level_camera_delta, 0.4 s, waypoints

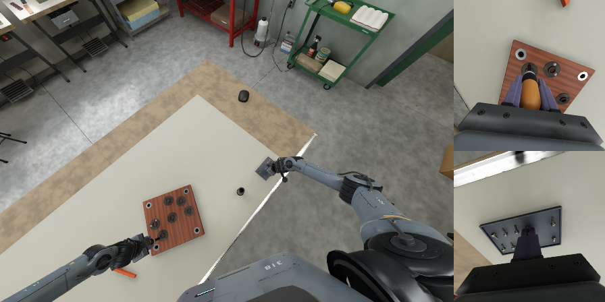R 277 1006 255, -15 98 15, -72 0 -70, 3. L -388 865 -154, -1 100 0, -49 0 87, 31. Base. Camera 1024, 0 93 36, 100 0 0

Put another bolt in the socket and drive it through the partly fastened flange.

R500501500500500500497 L501506499500500500469
